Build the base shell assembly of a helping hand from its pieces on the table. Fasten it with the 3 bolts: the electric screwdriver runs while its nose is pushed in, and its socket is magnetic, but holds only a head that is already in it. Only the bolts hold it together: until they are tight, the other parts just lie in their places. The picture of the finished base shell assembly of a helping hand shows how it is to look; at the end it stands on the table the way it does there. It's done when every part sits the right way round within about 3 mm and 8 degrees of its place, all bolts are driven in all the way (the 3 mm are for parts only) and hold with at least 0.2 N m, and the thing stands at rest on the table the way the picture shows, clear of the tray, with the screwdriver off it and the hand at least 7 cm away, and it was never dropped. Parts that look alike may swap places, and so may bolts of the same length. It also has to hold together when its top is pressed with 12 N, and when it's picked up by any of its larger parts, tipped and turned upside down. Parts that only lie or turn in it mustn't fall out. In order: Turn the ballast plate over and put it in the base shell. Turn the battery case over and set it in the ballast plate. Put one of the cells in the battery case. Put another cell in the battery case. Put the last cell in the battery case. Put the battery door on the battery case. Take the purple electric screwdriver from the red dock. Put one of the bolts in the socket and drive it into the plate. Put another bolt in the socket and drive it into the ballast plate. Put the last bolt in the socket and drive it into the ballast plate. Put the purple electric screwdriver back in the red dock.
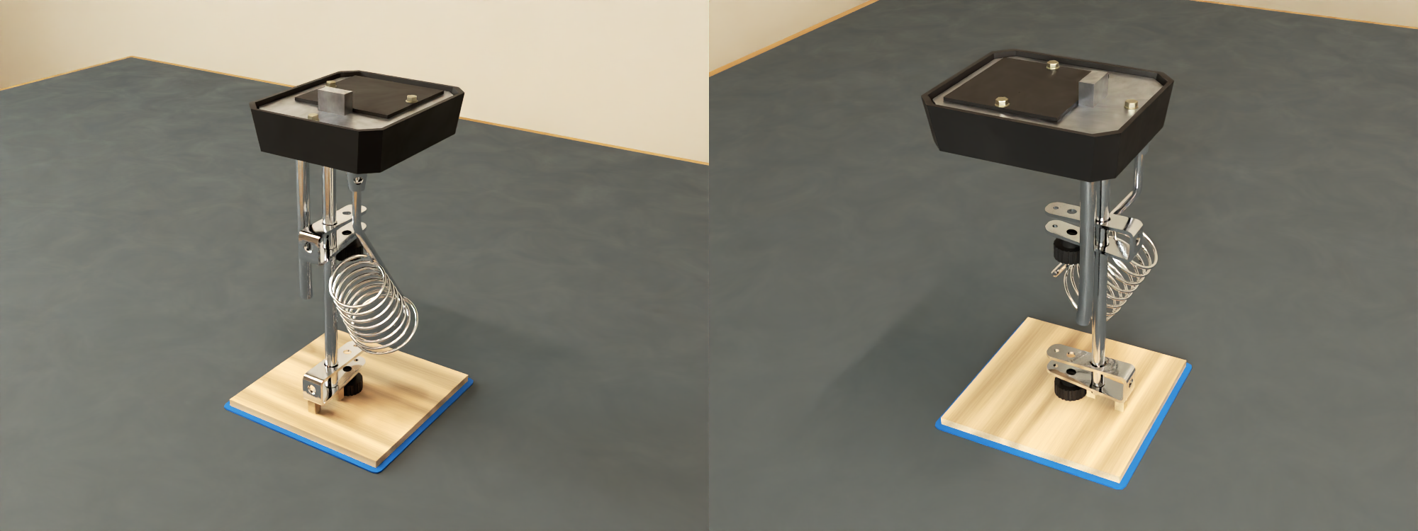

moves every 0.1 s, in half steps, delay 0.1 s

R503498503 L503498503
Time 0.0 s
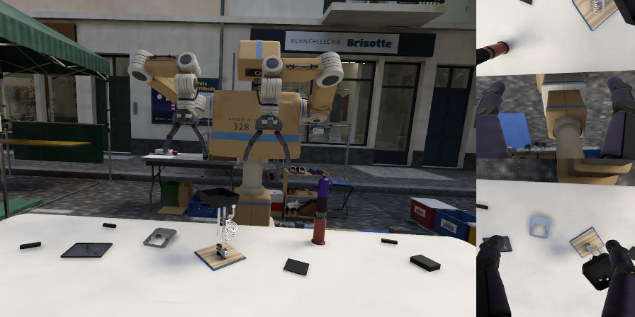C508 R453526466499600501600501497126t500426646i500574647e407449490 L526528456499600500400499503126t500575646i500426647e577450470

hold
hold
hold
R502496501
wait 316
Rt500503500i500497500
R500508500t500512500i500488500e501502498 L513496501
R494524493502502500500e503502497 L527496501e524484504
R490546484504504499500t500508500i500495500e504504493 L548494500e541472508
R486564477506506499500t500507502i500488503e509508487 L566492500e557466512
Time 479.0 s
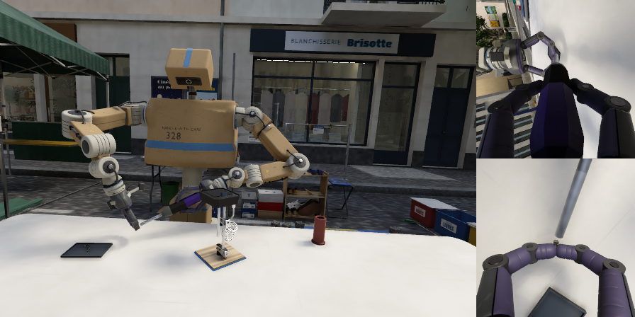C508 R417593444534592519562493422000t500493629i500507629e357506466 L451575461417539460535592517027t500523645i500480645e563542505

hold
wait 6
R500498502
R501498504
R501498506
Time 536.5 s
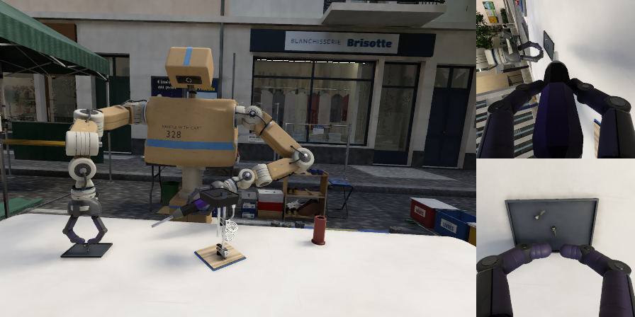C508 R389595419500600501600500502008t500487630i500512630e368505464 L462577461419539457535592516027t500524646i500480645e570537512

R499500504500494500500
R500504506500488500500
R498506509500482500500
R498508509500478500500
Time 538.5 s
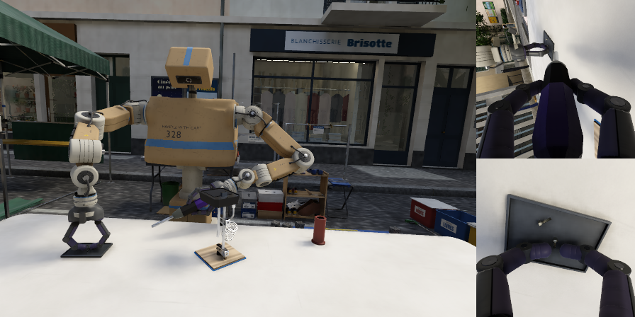C508 R389601421499600501596501529008t500487630i500512630e368507464 L462577461419539457535592516027t500524646i500480645e570537512

hold
R499500502
R499502502
R499502504
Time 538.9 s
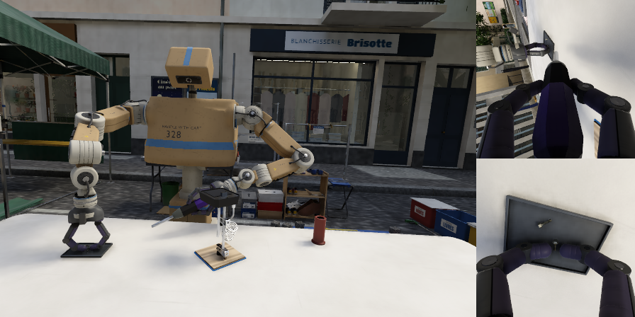C508 R389602421499600501596501529008t500487630i500512630e369508465 L462577461419539457535592516027t500524646i500480645e570537512

R499496504 Li500535482
hold
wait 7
R499500504
R499502502t500501500
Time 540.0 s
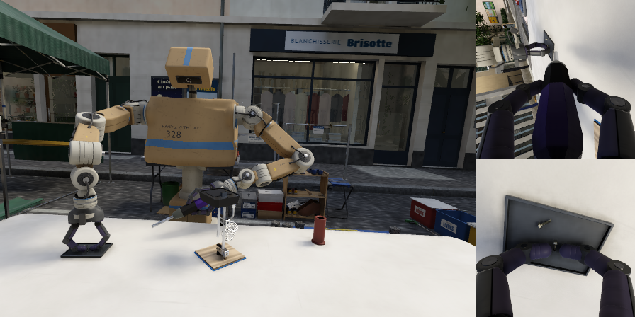C508 R389602421499600501596501529008t500487630i500512630e369508465 L462577461419539457535592516027t500524646i500480645e570537512

R499502502500498500500t500503499i500497499
R499504504t500504498i500494497
hold
hold
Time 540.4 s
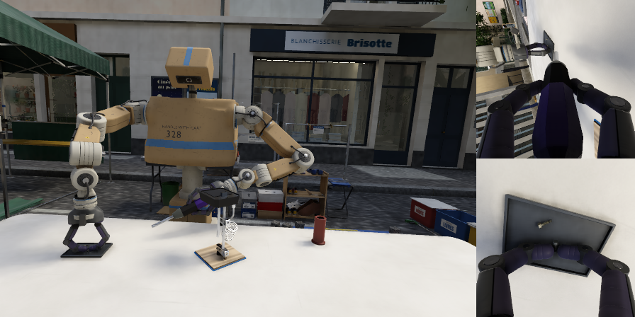C508 R389603421499600501596501530001t500491628i500509628e369508465 L462577461419539457535592516027t500524646i500480645e570537512

Rt500501501i500498500
Rt500501501
hold
Rt500502500i500498499
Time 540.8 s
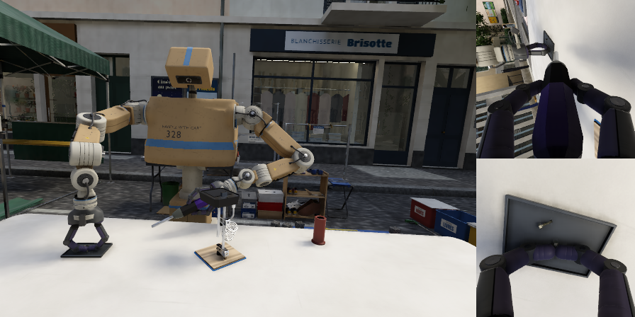C508 R389603421499600501596501529000t500492628i500507628e369508465 L462577461419539457535592516027t500524646i500480645e570537511

hold
Ri500497499
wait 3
Rt500503500i500496499
Rt500505498i500493496
hold
Rt500505498i500492496
R501500504
R501498504
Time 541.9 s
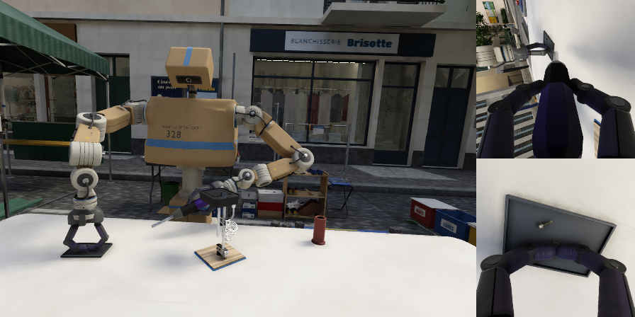C508 R389603421499600501596501529000t500492628i500507629e369508465 L462577461419539457535592516027t500524646i500480645e570537511

R501496504
R499496504t500506497i500491495
R499494504
R499490504
R499486504
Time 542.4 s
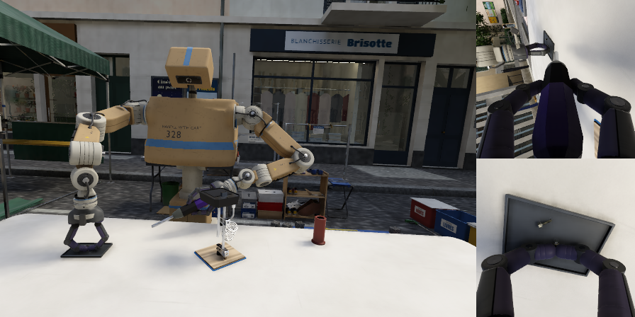C508 R389602421499600501596501530000t500493629i500507629e369508465 L462577461419539457535592516027t500524646i500480645e570537512

R499480504
R499478504
R497484505
hold
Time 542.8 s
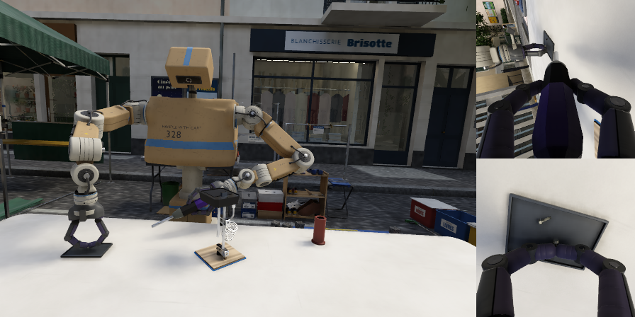C508 R389599421499600501596501530000t500493629i500507629e368506464 L462577461419539457535592516027t500524646i500480645e570537512

R499496504
hold
hold
hold
hold
hold
hold
hold
hold
hold
hold
hold
hold
hold
hold
hold
hold
Ri500490494
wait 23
Lt500473488
hold
hold
Rt500505497
hold
hold
hold
hold
hold
hold
R499494502 L497496503
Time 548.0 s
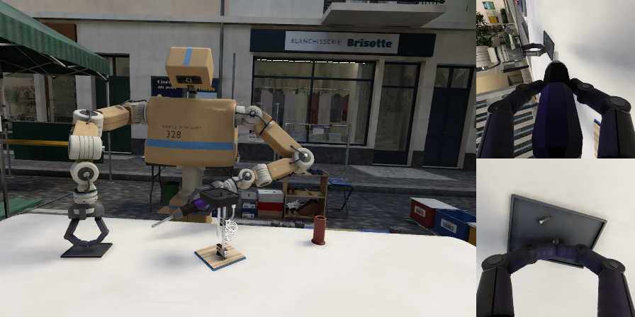C508 R389598421499600501596501530000t500493629i500506629e367506464 L462577461419539457535592516027t500523646i500480645e570537512

R499490504500504500500 L486494502
R501484506500508500500 L474492503
R504480509500516500500 L466492503
R510480516500524500500e491484498 L461490502
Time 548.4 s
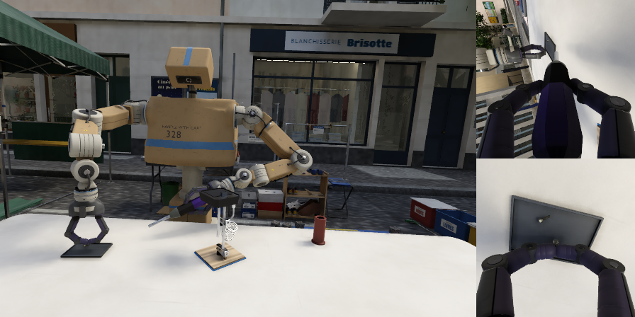C508 R390596421499600501597501525000t500493629i500506629e367505464 L458576461418539457535592516027t500523646i500480645e568539511

R514484521500534500500e491480498 L466492503
R515486525500542500500 L472492503500500502500
R517488525500544500500i500490493e498490500
R519492524500544500500e502486500
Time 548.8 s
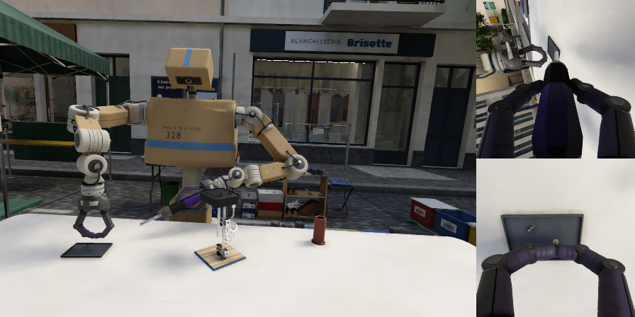C508 R393594425499600501600501499000t500493629i500506629e363502464 L451575461418538457535592516027t500523646i500480645e563544508

R521490524500546500500 L500496502
R519492524501546498500e502492500
R519492524500546498500
R517492525500546500500e504496499
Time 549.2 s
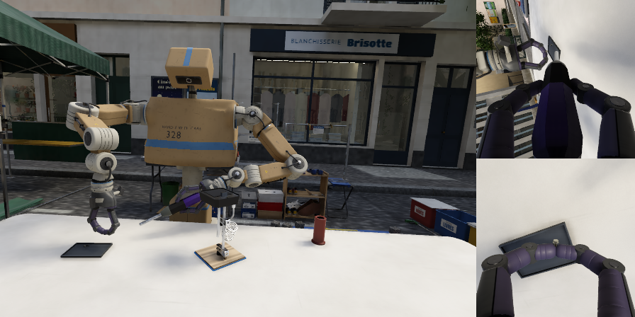C508 R397592430500600501594501465000t500493629i500506629e363499464 L451575461418538457535592516027t500523646i500480645e562543508

R517492527502546500500e506492499
R519490524502546500500
R519492524501544498500e504490499
R519496524502538493500
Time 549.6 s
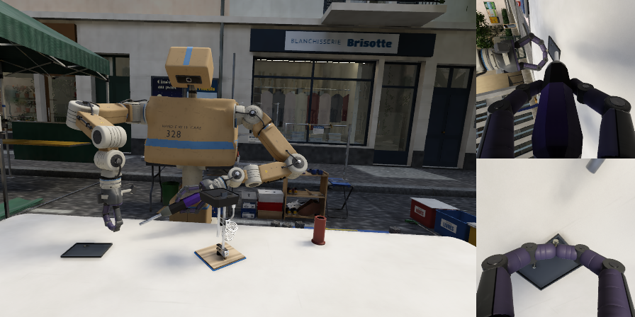C508 R401591435500600502576501435000t500493629i500506629e363498464 L451575461418538457535592516027t500523646i500480645e562543508

R518494522507528488500
R518494520510520483500
R518498520511510477500
R516498521513504470500 L499496502
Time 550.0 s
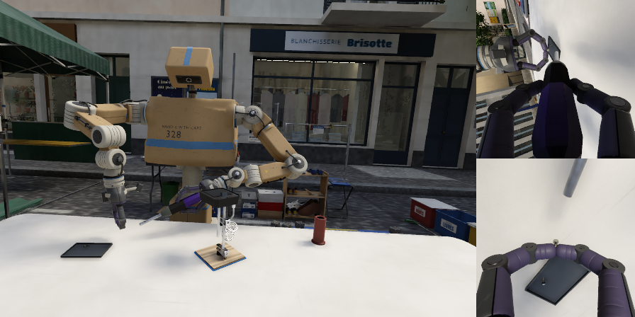C508 R406590440510599506562498421000t500493629i500506629e360498464 L451575461418538457535592516027t500523646i500480645e562543508

R515498517511500470500
R512498514510500475500
R509498510508500482500
R508498506505500486500
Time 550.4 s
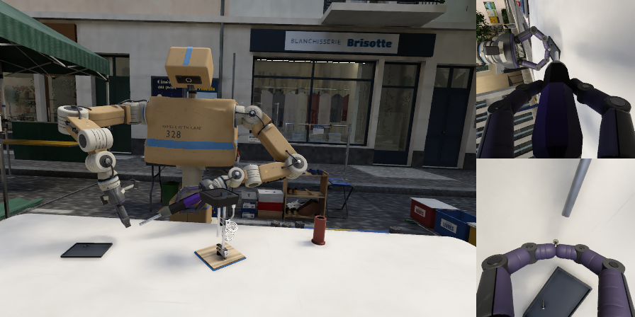C508 R410590443531594515560493420000t500493629i500506629e352503467 L451575461418538457535592516027t500523646i500480645e562543508

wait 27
Rt500505498
hold
hold
hold
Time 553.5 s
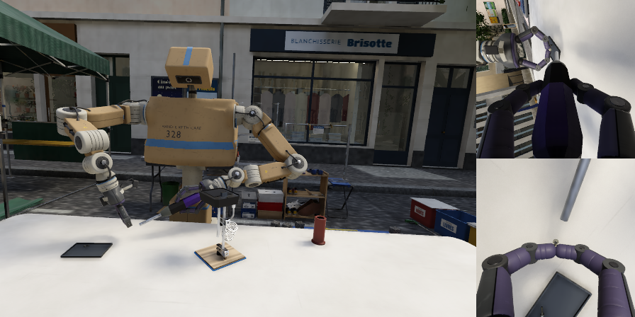C508 R411590443533593515560492420000t500493629i500506630e351504468 L451575461418538457535592516027t500523646i500480645e562543508

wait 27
Ri500490492
hold
hold
hold
hold
hold
hold
hold
hold
hold
hold
R505500505
R510504506
R512506507
R514504507
R514504507
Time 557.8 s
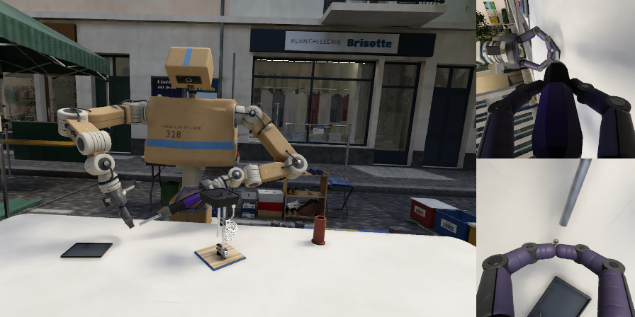C508 R413592444533593516560492420000t500493629i500506630e352505467 L451575461418538457535592516027t500523646i500480645e562543508

R512504507
R510502506
hold
R500494502
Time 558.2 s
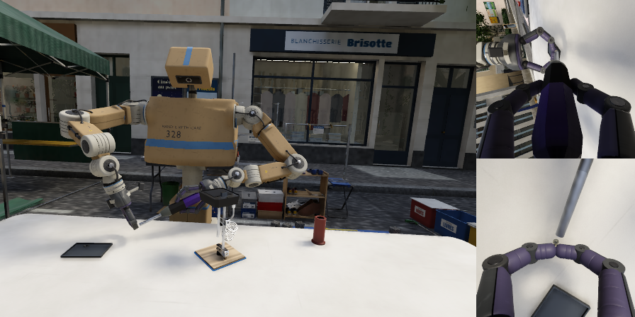C508 R416593445533593515560492420000t500493629i500506630e354506467 L451575461418538457535592516027t500523646i500480645e562543508

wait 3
Li500534483
hold
hold
R501498504
hold
R503498505
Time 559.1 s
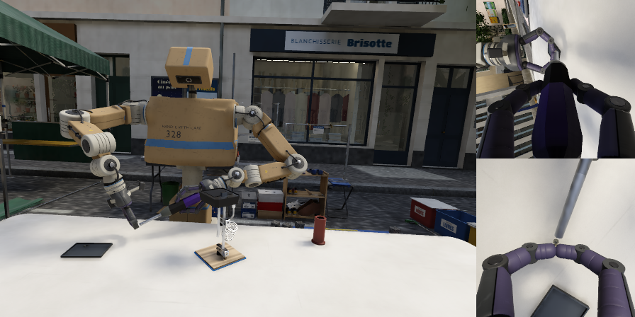C508 R416593445533593515560492420000t500493629i500506630e354506467 L451575461418538457535592516027t500523646i500480645e562543508

hold
R503496503
hold
R501496504
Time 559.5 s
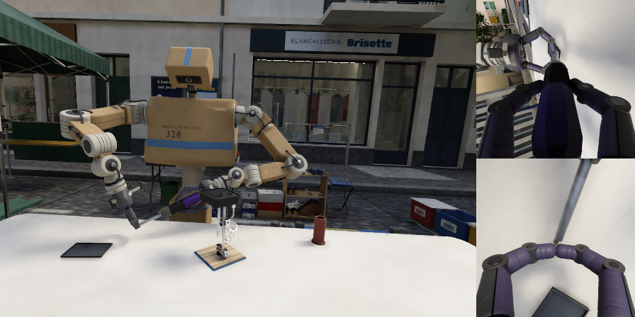C508 R417593445533593515560492420000t500493629i500506630e354506467 L451575461418538457535592516027t500523646i500480645e562543508

R501496504
R501496504
R503496503
hold
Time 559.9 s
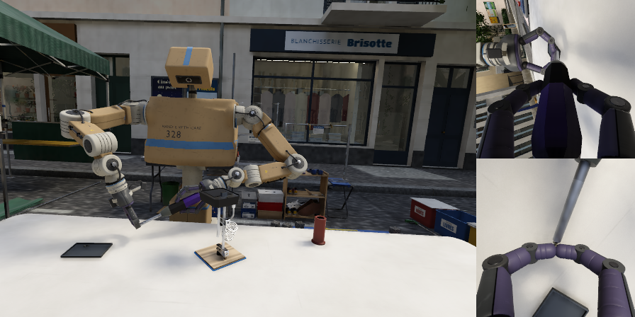C508 R417592446533593515560492420000t500493629i500506630e355506467 L451575461418538457535592516027t500523646i500480645e562543508

R499496502
hold
hold
hold
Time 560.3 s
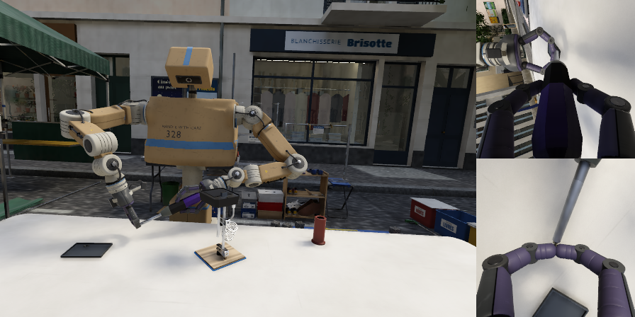C508 R417592446533593515560492420000t500493629i500506630e354506467 L451575461418538457535592516027t500523646i500480645e562543508

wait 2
R500498502
R500498500
R500498500
R500498500
R502498500
hold
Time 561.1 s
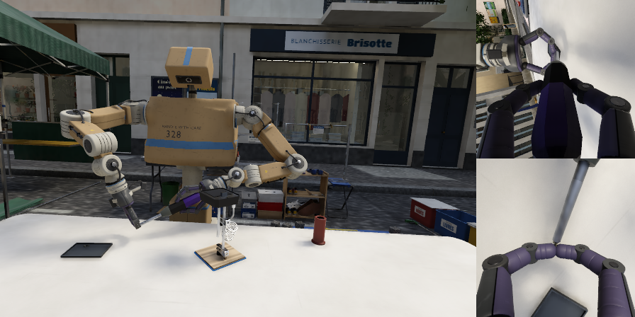C508 R417592445533593515560492420000t500493629i500506630e355506467 L451575461418538457535592516027t500523646i500480645e562543508

hold
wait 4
R499498502500502500500
R500496502502504501500
R501496504502508501500
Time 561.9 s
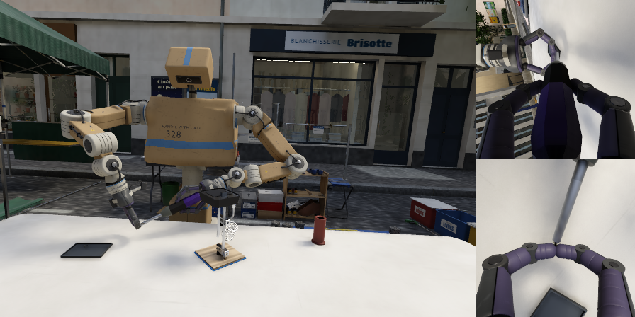C508 R417592445534593515560492420000t500493629i500506630e355506467 L451575461418538457535592516027t500523646i500480646e562543508

R501496506505516503500
R501496506507520502500
R501496506509522502500
R500496506507522504500
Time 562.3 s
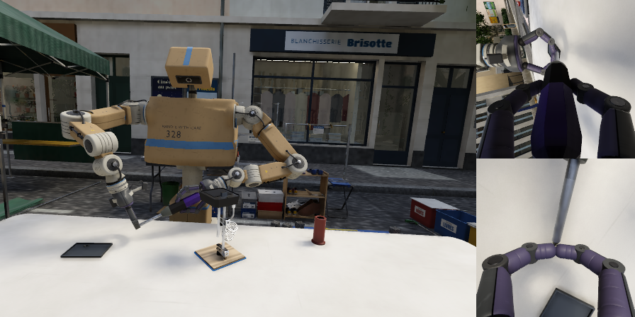C508 R418592446534593515549497413000t500493629i500506630e355507467 L451575461418538457535592516027t500523646i500480645e562543508

R499496504505518503500
R501496504504512501500
Ri500489492
hold
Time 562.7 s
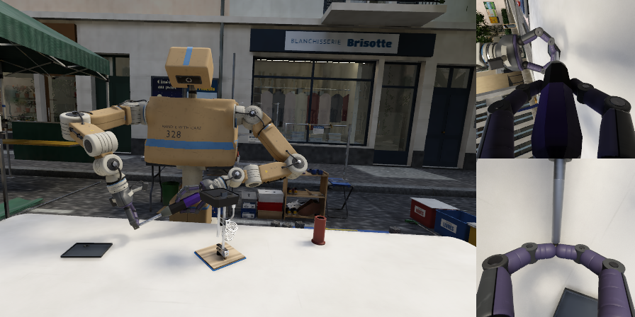C508 R418592446534593515539501408000t500493629i500506630e355507467 L451575461418538457535592516027t500523646i500480645e562543508

hold
hold
Re505528505
hold
R501498504 L499496502498502499500
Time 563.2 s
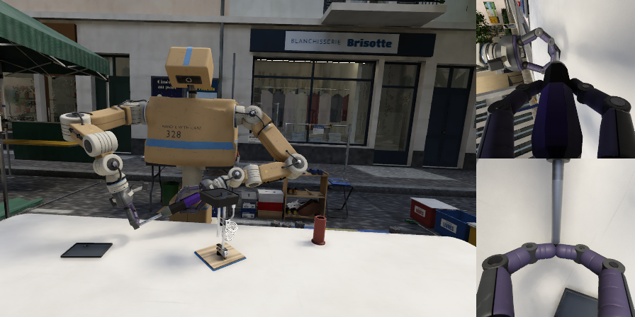C508 R418592446534593515539501408000t500493629i500506630e355510468 L451575461418538457535592516027t500523646i500480645e562543508

L499496502484506494500
L499498502468514488500
L499498502447524478500
L499498502430532470500
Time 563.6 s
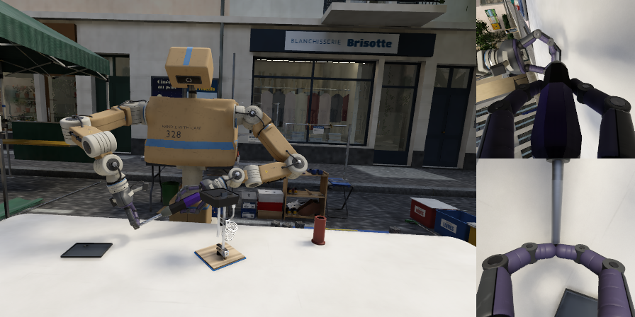C508 R418592446534593516539501408000t500493630i500506630e355511468 L452576461418537457542591498027t500523646i500480645e563543508

R501496504 L498498500419536467500
L498496500415536466500
Rt500507496i500492496 L499496502412538465500
L499498502414538464500
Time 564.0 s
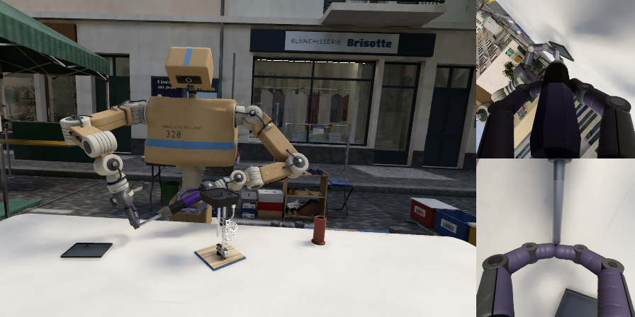C508 R418592446534593516539501408000t500493630i500505628e355511468 L452576460415533458553564444027t500523645i500480646e563542508

L498498500421534466500i500535482e500486477
Ri500491495 L499498502428532469500
L498498500442526476500
R501500504 L500498500459518484500
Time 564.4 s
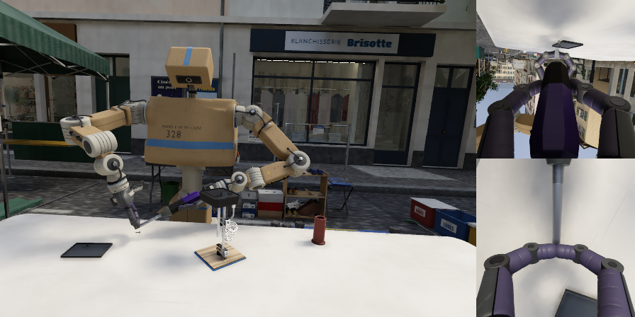C508 R418592446534593516539501408000t500495629i500505629e355511468 L452576460413531462542506409027t500523645i500479646e564539504

L499496502479510491500
L499496502
R501496504
hold
